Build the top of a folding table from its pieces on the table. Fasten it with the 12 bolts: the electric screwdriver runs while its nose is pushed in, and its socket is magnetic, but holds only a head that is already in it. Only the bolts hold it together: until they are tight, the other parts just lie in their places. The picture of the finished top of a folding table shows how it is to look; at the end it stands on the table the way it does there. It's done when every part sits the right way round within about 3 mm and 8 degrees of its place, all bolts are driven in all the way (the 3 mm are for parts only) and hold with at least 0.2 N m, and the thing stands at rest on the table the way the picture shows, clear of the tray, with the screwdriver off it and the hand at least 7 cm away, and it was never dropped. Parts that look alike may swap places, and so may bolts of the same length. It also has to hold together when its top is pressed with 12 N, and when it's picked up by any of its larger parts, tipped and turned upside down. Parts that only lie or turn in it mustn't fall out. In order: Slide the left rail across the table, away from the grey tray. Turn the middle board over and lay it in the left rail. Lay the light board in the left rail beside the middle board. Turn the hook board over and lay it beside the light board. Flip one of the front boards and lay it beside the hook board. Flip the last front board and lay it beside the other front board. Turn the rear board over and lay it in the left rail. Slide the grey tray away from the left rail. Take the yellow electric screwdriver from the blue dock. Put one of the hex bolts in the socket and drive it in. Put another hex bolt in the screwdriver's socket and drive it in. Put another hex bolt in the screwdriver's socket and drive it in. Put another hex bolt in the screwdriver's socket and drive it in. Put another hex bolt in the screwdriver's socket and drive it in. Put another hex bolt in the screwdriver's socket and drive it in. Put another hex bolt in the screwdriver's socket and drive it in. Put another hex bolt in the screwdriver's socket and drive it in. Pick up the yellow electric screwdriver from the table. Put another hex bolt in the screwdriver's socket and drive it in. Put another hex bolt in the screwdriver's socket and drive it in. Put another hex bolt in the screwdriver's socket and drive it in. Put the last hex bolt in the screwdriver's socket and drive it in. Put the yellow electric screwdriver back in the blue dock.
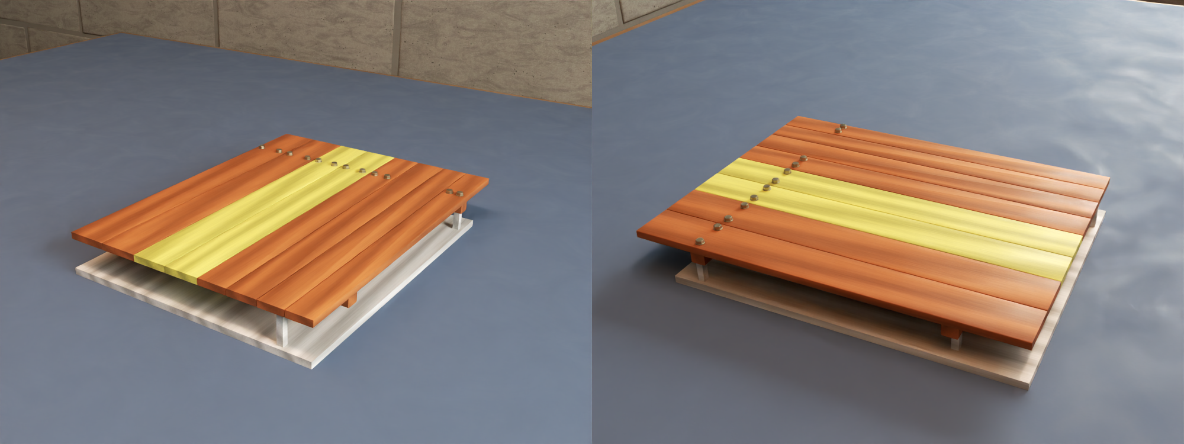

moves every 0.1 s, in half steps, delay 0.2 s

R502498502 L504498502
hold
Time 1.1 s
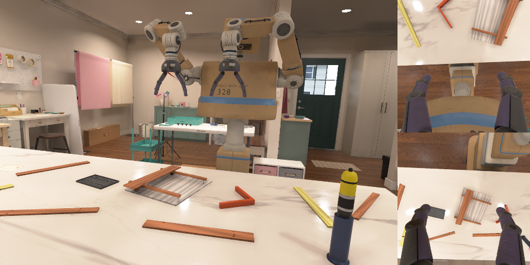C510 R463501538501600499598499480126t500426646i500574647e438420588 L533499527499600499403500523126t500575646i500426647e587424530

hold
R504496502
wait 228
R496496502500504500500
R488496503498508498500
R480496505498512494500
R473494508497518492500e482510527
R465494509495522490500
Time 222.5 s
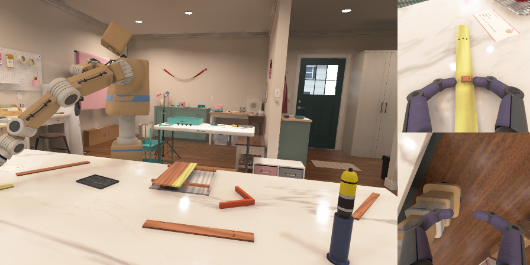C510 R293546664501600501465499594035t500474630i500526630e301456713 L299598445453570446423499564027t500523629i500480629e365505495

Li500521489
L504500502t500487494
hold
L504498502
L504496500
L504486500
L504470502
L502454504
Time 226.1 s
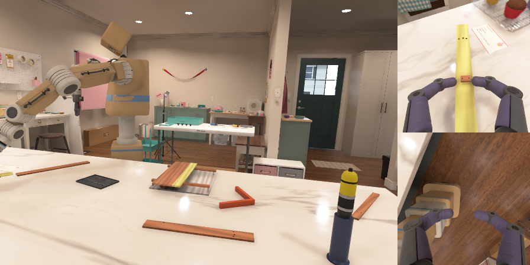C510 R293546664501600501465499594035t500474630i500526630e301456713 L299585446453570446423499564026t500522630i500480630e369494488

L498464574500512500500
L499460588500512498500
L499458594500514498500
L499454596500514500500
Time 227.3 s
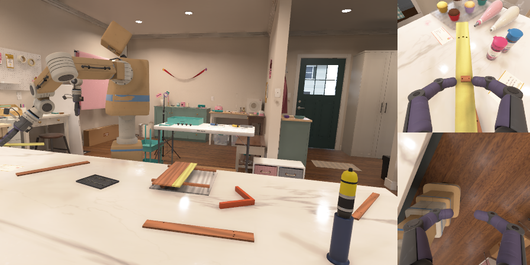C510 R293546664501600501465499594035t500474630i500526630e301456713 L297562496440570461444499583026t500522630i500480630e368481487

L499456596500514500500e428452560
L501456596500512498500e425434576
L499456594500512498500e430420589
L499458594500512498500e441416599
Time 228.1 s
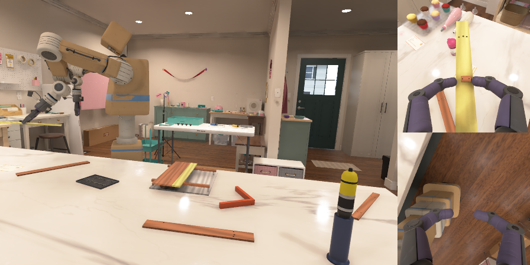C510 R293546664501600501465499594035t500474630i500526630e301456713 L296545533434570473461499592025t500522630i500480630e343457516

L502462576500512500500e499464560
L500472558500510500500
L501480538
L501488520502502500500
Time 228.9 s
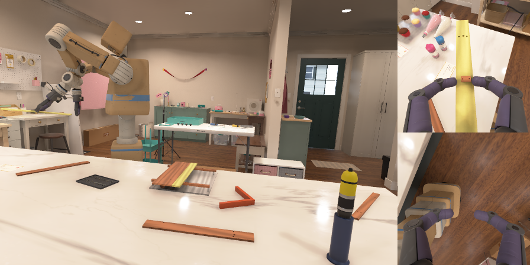C510 R293546664501600501465499594035t500474630i500526630e301456713 L295533560432571483474499597025t500522630i500481630e340444537

hold
hold
B498502504
B489509517
B477517534
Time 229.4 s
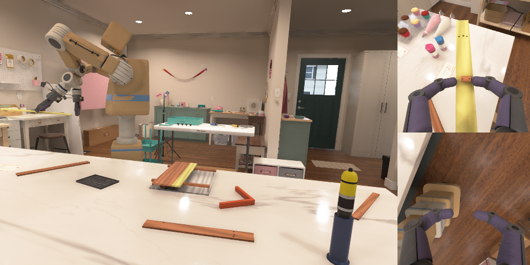C510 R293546664501600501465499594035t500474630i500526630e301456713 L295533560432571483475499597025t500522630i500481630e340444537

B468524548
B463527556
B463528556
B470523546
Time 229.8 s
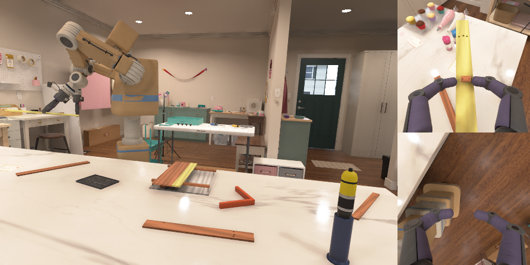C510 R302546649500600501455499589035t500474630i500526630e303455701 L315533545434571475464499593025t500522630i500481630e358444529

B481515530
B490508515
B491511517
B484521532
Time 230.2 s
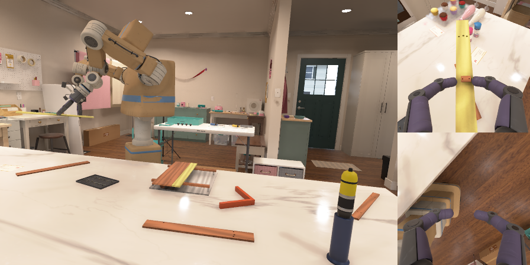C510 R312546633500600501445499583035t500474630i500526630e308456683 L337533532437571468453498588025t500522630i500481630e385444520

B475530548
B471534555
B471534555
B476529546
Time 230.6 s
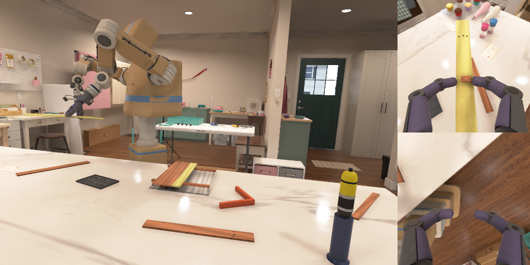C510 R322546617500600501436499577035t500474630i500526630e312456669 L358533519441571461444499583025t500522630i500481630e405444514

B484520532
B493510516
B494512516
B489523530
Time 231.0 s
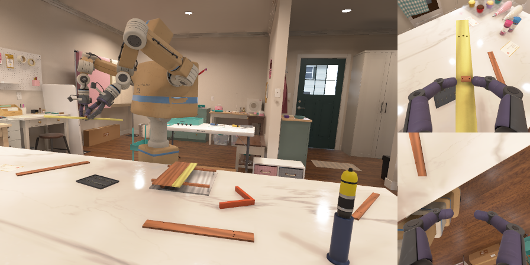C510 R335546602500600501428499569035t500474630i500526630e320456649 L382533509445571455435498576025t500522630i500481630e432444508

B483534545
B479540554
B479540555
B482535548
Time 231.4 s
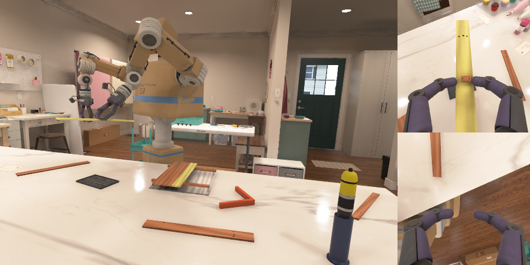C510 R347546587500600501421499561035t500474630i500526630e326456635 L403533499451571449427499569025t500522630i500481630e451444504

B488524532
B495510514
hold
hold
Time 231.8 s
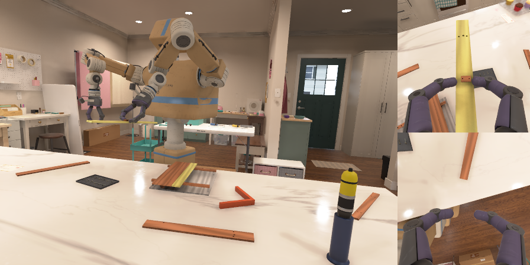C510 R364546570499600501414499551035t500474630i500526630e338456614 L431533490457571444420498559025t500522630i500481630e479444501

hold
hold
Li500520489
hold
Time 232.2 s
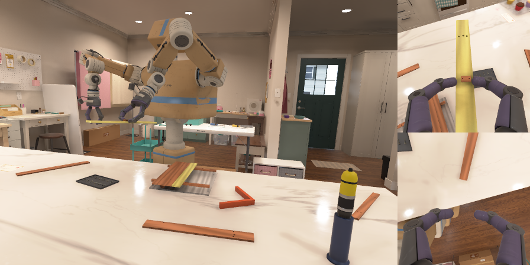C510 R363546571500600501414499551035t500474630i500526630e339456613 L430533490458571444420499559025t500522630i500481630e480444501

hold
hold
hold
hold
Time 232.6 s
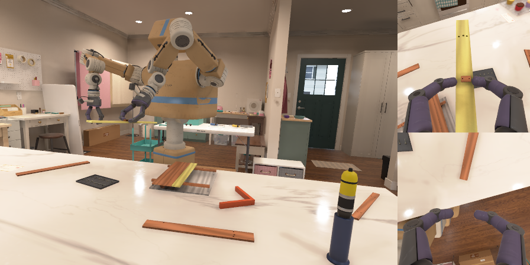C510 R363546571500600501414499551035t500474630i500526630e339456613 L430533490457571444420499559025t500522630i500481630e480444501

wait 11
R504496498500502498500
R506496494500510496500 Le500496504
R507494485499520490500t500501499i500499500 L502498502
R510492475499534482500t500504498i500495498
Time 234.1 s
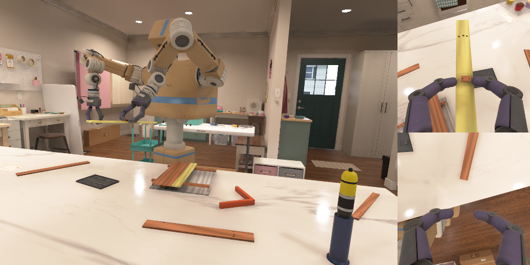C510 R363546570500600501414500552035t500474630i500526630e339456613 L430533490457571444420499559025t500522630i500481630e480444501

R514490467498546474500t500506497i500491496 L502496502
R515488459500556468500t500508497i500488495
R517488453501562466500i500492497
R518488450505564464500t500497503i500505504
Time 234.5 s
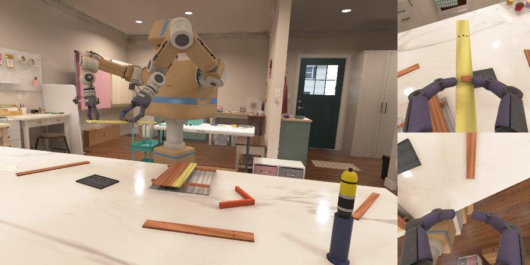C510 R365545565513599499430510570028t500477629i500522629e338458614 L430533490457571444420499559025t500522630i500481630e480443502

R518488450507562461500
R518488450509562459500
R518490450513560457500
R518490448515558455500t500499500
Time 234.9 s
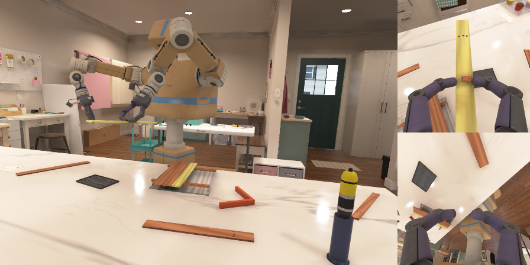C510 R369542551540591490479520596027t500478630i500521630e336464614 L430533490457571444420499559025t500522630i500481630e480443502

R520490448517554457500
R520490448521554454500
R520490448522552452500
R520488448524550450500
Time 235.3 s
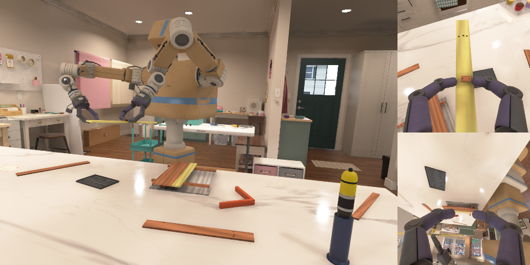C510 R372539539561576479526506596030t500477630i500523631e336473611 L429533490457571444420499559025t500522630i500481630e480443502

R522488446526548448500
R524490444528544448500
R524490444530542448500
R524488442532540445500
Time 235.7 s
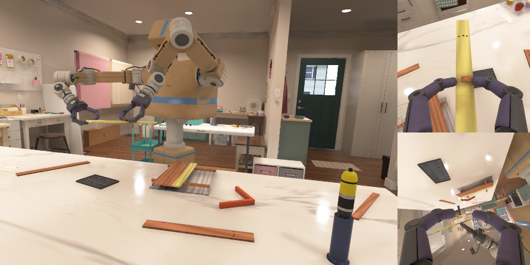C510 R375537526576556467554472579030t500476630i500523631e337483607 L430533490457571444420499559025t500522630i500481630e480443502

R524488442532536443500
R526488440534532443500
R527488438536530443500
R527488436538526441500 Lt500486491
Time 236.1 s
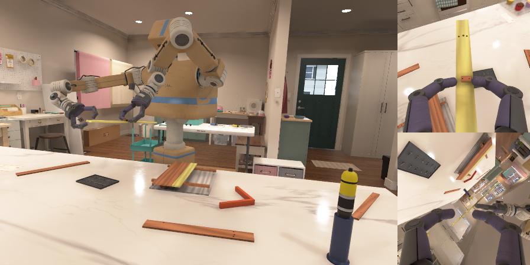C510 R378536514584533456553433551030t500476630i500523631e341494601 L430533490457571444420499559025t500522630i500481630e480443502

R529488436538522441500
R535488433536520445500
R543488435531516454500 Lt500486492
R554490438524512466500
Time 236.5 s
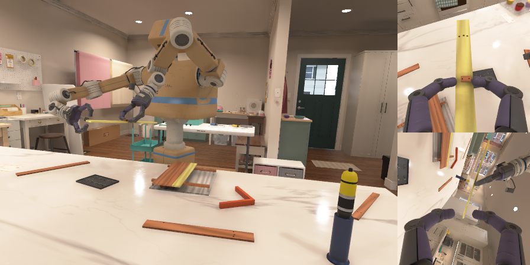C510 R384534499584510447524405520030t500476630i500523631e351501589 L430533490458571444420499559025t500522630i500480631e480443502

R564492441516508477500
R568494447507504487500
R565496455
R550494466
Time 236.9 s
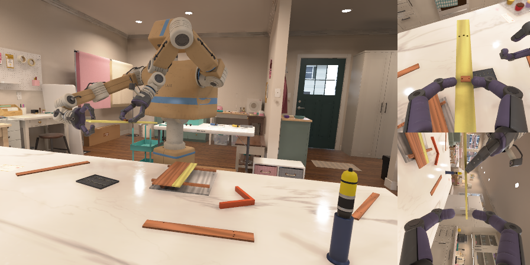C510 R393534488582500442503400504030t500476630i500523631e364504578 L430533490457571444420499559025t500522630i500480631e479443502

R535494479
R516496495500502502500
R506496502
hold
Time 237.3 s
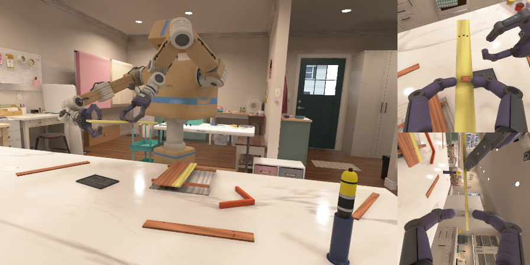C510 R404534479581499442501400503030t500476630i500523631e374503572 L430533490457571444420499559025t500522630i500480631e479443502

hold
hold
hold
hold
hold
hold
Li500521488
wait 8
R508496503
R516494499
R527492490
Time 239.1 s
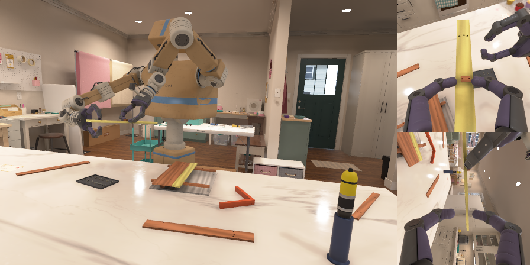C510 R404534479581499442501400503030t500476630i500523631e374503571 L430533490457571444420499559025t500522630i500480631e480443502

R535492481
R539492479
R539492479
R531490484
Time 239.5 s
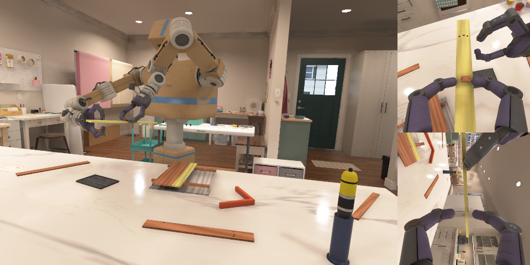C510 R409533476581499442501400503030t500476630i500523631e378503569 L430533490457571444420499559025t500522630i500480631e480443502

R523492492
R514494499
L500498504
hold
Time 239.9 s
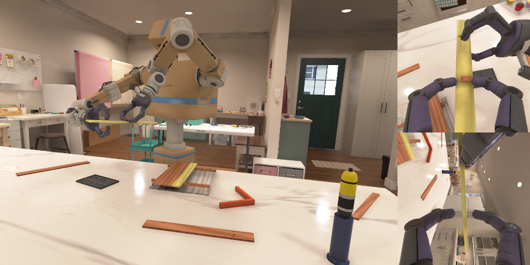C510 R415532471581499442501400503030t500476630i500523631e385503567 L430533490457571444420499559025t500522630i500480631e480443502

Rt500504500i500496500
Rt500506500i500495500
Ri500495500
Rt500503500i500495500
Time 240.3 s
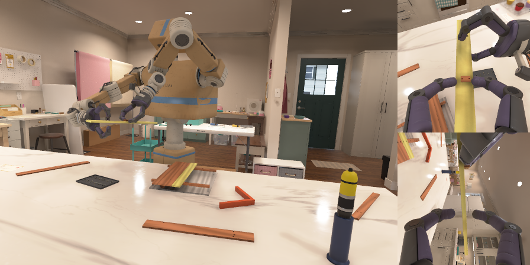C510 R416532471581499442501400503030t500477630i500523631e386504567 L430533490457571444420499559025t500522630i500480631e479443502

Rt500502500i500495500 Lt500487493
Rt500502500i500495500
Rt500503500i500495500
Rt500504500i500495500
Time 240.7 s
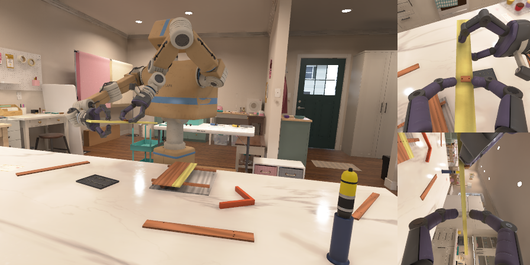C510 R416532471581499442501400503017t500483630i500516631e386504567 L430533490457571444420499559025t500522630i500480631e479443502

Rt500504500i500495500
Rt500504500i500495500
Rt500504500i500494500
Rt500504500i500499500
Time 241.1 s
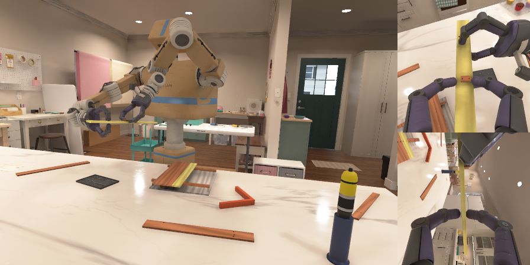C510 R416532471581499442501400503007t500487630i500510631e386504567 L430533490457571444420499559025t500522630i500480631e479443502

Rt500503497i500494496
Rt500507494i500486490
Rt500511491i500479484
hold
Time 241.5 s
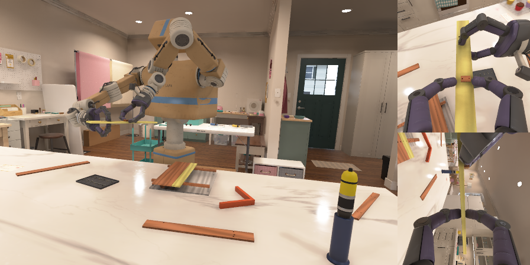C510 R416532471581499442501400503002t500490631i500509632e386504567 L430533490457571444419499559025t500522630i500480631e479443502

Rt500513491i500479485
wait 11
Li500521487
hold
hold
hold
hold
Lt500489494i500517490
Lt500496498i500507497
Lt500501500i500499500
Lt500503500i500497500
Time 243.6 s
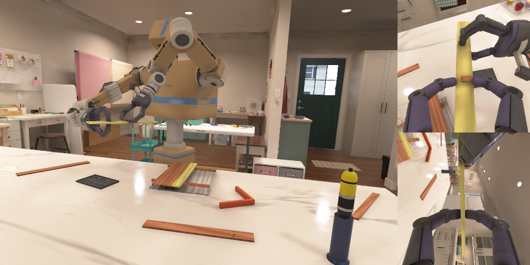C510 R416532471581499442501400503001t500490630i500507631e386504567 L430533490457571444420499560025t500522630i500480631e480443502

Lt500506501i500495500
Lt500509501i500490500
hold
Rt500513492 Lt500502500i500495500
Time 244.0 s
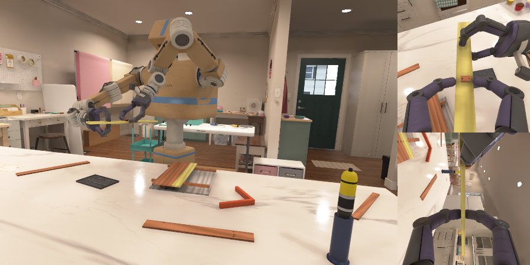C510 R416532471581499442501400503001t500490630i500507631e386504567 L430533490457571444420499559030t500525630i500478631e479443502

Li500499500
Lt500498500
hold
L502490502
L504484502500500498500
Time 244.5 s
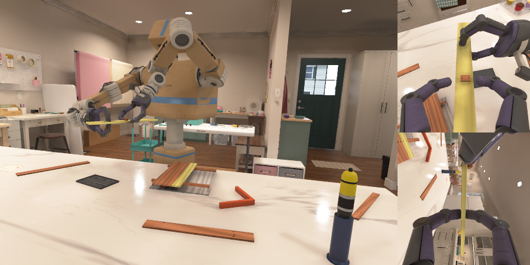C510 R416532471581499442501400503000t500490630i500507631e386504567 L430533490457571444420499559042t500530630i500471631e479443502

L514478499506500496500
L526472496513500491500
L547470490523500482500
L567468487532500476500
